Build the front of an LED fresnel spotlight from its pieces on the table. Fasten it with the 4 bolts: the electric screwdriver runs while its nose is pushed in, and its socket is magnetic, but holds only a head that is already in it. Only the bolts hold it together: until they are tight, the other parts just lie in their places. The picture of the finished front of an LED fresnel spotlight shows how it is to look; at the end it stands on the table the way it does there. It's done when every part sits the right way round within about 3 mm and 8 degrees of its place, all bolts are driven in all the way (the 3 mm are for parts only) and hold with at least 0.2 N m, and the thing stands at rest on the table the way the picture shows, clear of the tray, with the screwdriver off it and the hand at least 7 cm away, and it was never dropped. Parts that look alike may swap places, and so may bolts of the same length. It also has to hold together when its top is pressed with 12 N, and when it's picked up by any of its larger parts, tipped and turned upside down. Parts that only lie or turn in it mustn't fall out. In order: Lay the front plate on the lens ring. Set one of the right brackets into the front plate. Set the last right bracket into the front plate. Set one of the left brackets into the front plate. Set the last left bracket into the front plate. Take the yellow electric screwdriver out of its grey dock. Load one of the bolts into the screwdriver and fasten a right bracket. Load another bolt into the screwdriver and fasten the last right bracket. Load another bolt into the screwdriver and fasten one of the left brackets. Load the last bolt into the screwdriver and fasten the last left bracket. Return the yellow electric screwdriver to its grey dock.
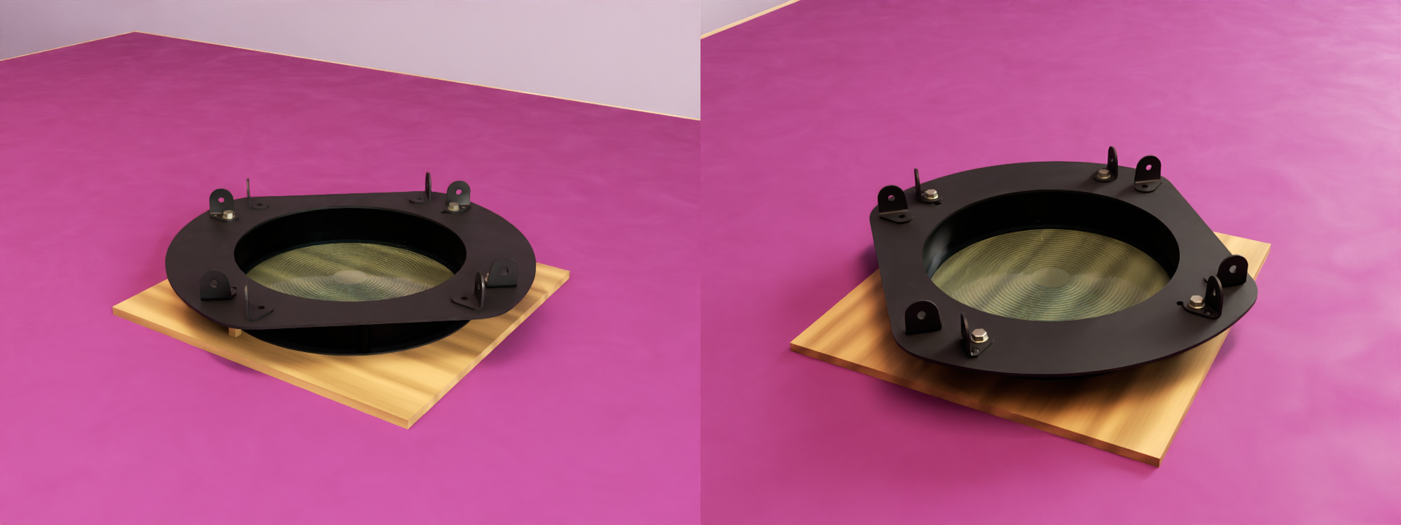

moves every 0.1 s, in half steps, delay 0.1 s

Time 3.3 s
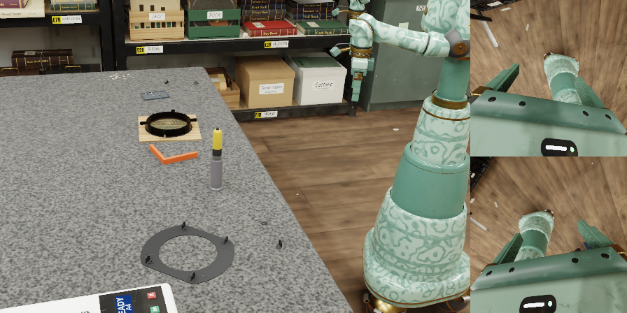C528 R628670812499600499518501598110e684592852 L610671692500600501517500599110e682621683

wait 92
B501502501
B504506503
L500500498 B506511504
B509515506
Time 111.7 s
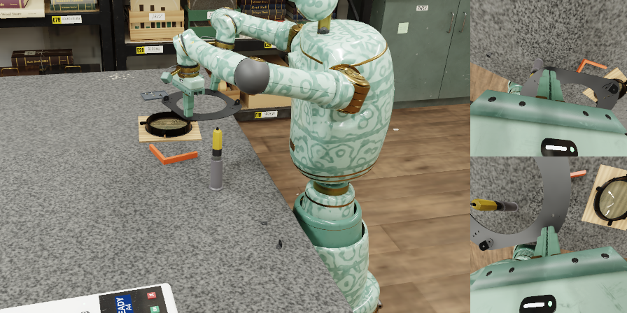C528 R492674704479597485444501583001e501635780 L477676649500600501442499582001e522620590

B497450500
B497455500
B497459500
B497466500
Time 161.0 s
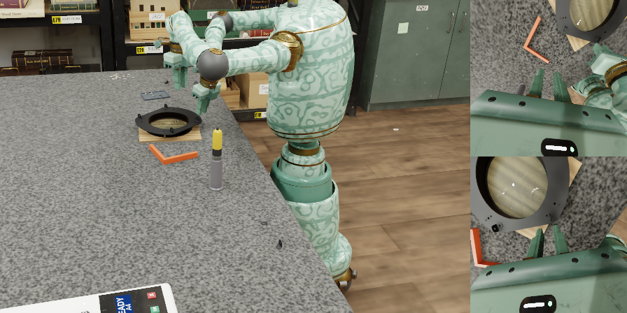C528 R481719753478596517562500578020e498647814 L466679709502600500560499580020e496633646

B474502561
B475502559
B479501550
B485501535
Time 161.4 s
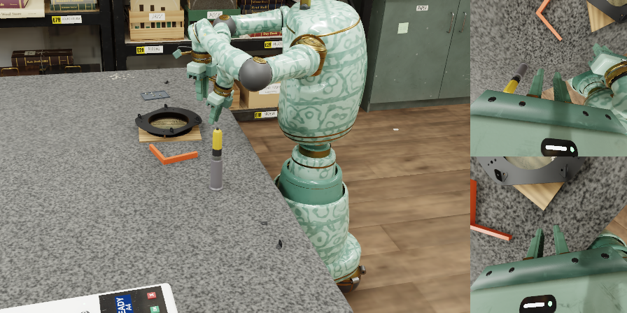C528 R495719731475596513547500588020e500647793 L489679684501600501545499589020e531633628

B493501517
B494502514
B489504527
B483506544
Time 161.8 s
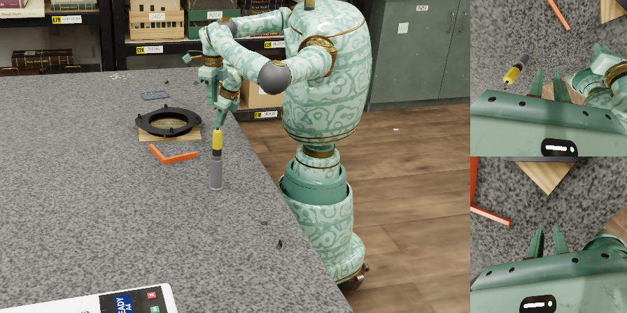C528 R498720726475596511542500591020e501647789 L494679679502600501540499592020e539633625

B479508555
B476509560
B478508557
B481506548
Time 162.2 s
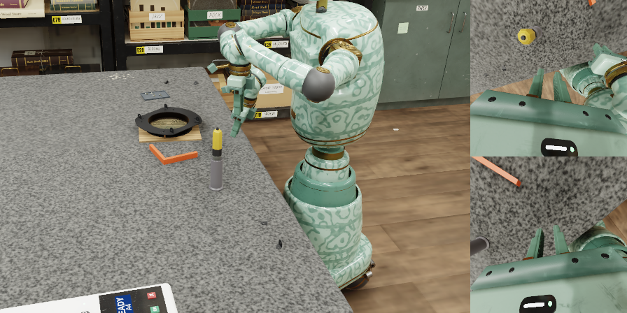C528 R514719707473596507527500596020e505647771 L518679660501600501525499597020e567633615

B488504531
B495502513
hold
hold
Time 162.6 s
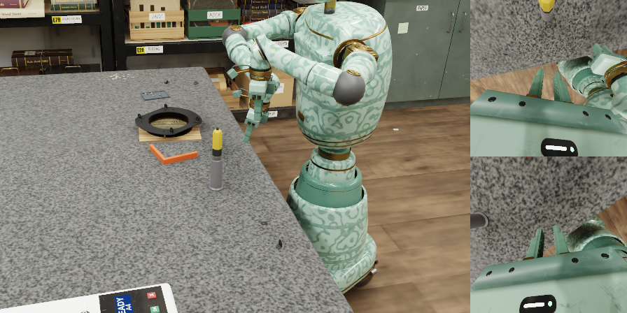C528 R522719700473596505520500598020e510647761 L529679654501600501518499598020e586633611

hold
hold
hold
hold
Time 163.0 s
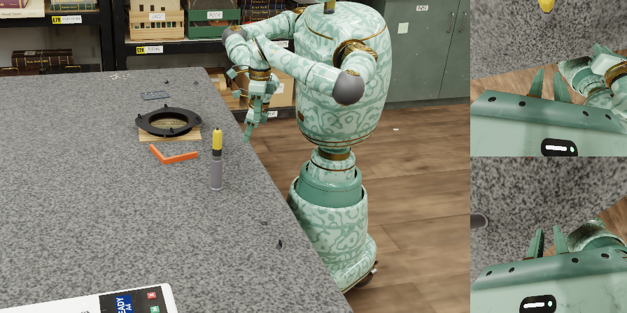C528 R522719700473596505520500598020e510647761 L529679654501600501518499598020e586633611

hold
hold
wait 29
L502504496498506500492
L505514488492516500500
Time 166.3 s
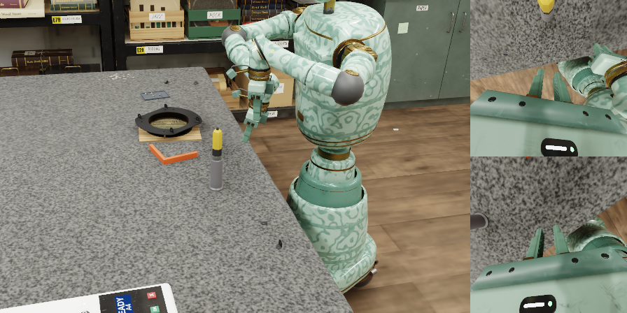C528 R522719700473596505520500598020e509647761 L529679654501600501518499598020e586633611

L509528476484528501500
L512540467478542501500
L514546461474550499500
L516548459472552497500
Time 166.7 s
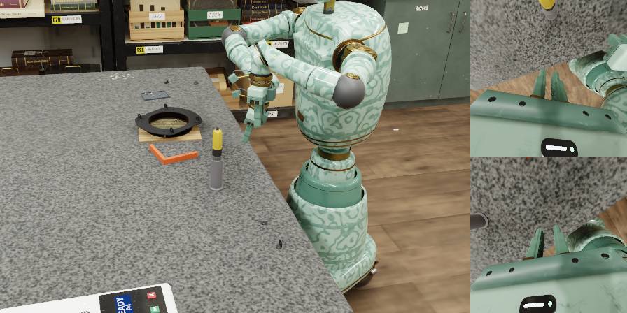C528 R522719700473596505520500598020e509647761 L530684649500600491537508593012e588636611

L518548459472552493500
L518546459472552491500
L518546459471550489500
L516546459471548487500
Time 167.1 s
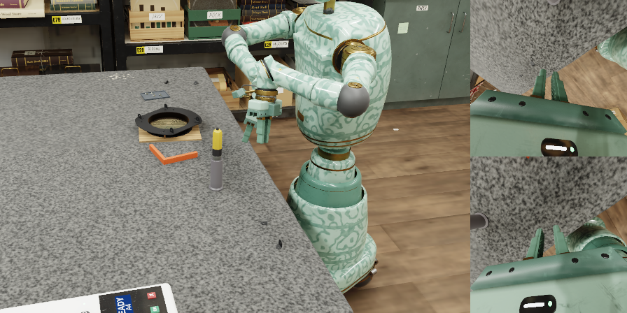C528 R522719700473596505520500598020e509647761 L534695640497596472569523568012e591642609

L514546461469548486500
L514548459469548482500
L516548459469546480500
L516546459469546478500
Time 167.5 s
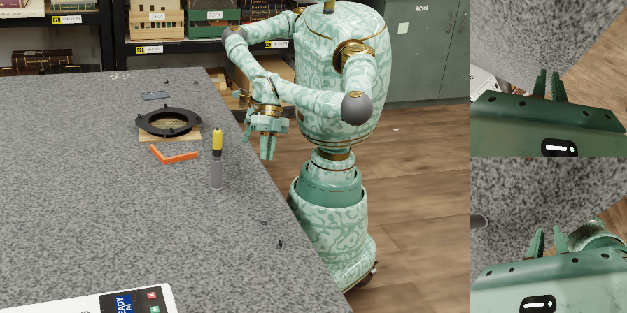C528 R522719700473596505520500598020e509647761 L537706630493587451593524529012e595650609

L516544461469544476500
L514544461469542474500
L512540465471536475500
L511530475477526481500
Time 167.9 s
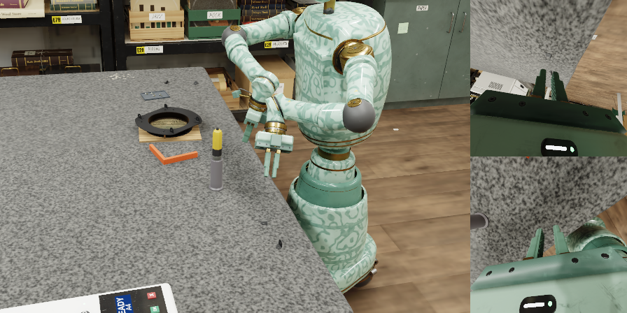C528 R522719700473596505520500598020e509647761 L540715623491577437599511498012e596654610

L507518486485516489500
hold
hold
L500500500500500500500
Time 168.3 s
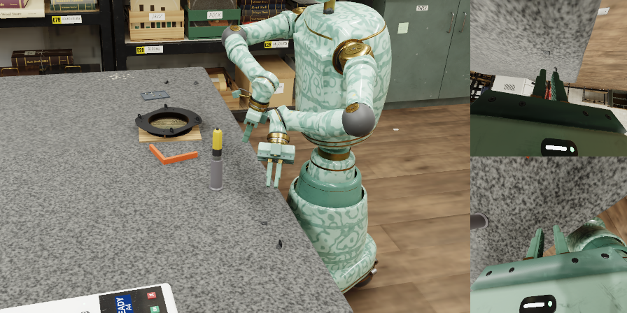C528 R522719700473596505520500598020e509647761 L541719619489570430599500484012e597656610

hold
hold
L500498502
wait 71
L500506492500498500500
L499516482500496500500
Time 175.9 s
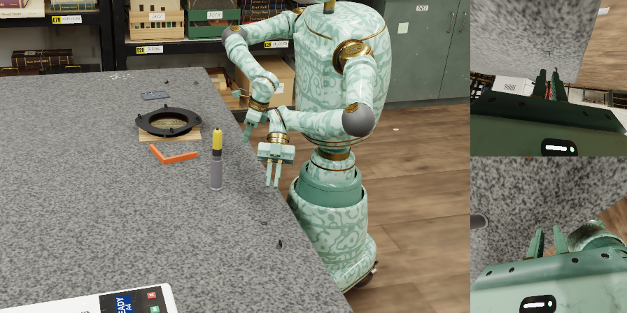C528 R522719700473596505520500598020e509647761 L541719619489570430599500484012e596656610

L497526474500494500500
L492530468502492500500
L492532466502492500500
L494532466500492500500
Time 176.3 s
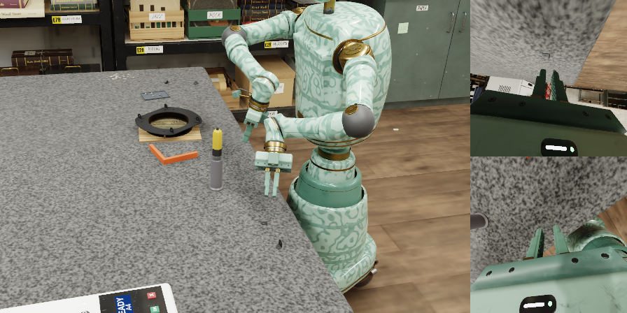C528 R522719700473596505520500598020e509647761 L540725613493571430599499489012e597657610

L496528470500492500500
L497522478
L497514486500498502500
L499508490
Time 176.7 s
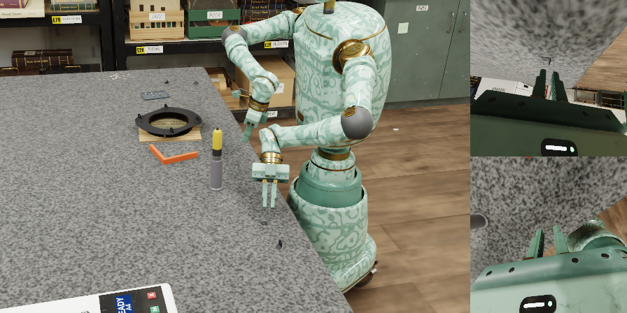C528 R522719700473596505520500598020e509647761 L539731607496571429600499494012e596659611

L500504496
hold
hold
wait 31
L502504494
